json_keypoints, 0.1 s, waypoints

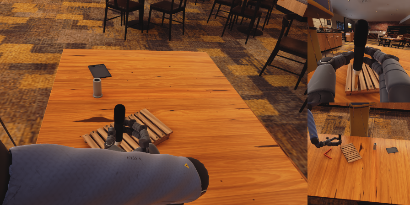R 515 -441 180, -5 100 1, 100 5 0, 23, tips 0 -23 176, 15 23 178, -15 22 177. Base. Camera 275 -962 708, 46 67 -58, 86 -50 10
{"arm": {"points": [521.3, -561.3, 178.5, 493.4, -442.6, 179.6, 536.2, -440.3, 179.6], "thumb": [0.0, -23.0, 176.2], "index": [15.2, 22.6, 178.1], "middle": [-15.2, 22.1, 177.5]}, "base": [0.0, 0.0, 0.000]}

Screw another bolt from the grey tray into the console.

{"arm": {"points": [513.5, -562.6, 179.0, 491.8, -443.8, 179.6, 519.9, -442.0, 179.9], "thumb": [0.0, -0.6, 166.9], "index": [15.2, 4.1, 172.0], "middle": [-15.2, 5.5, 170.6]}, "base": [0.0, -0.1, -0.001]}
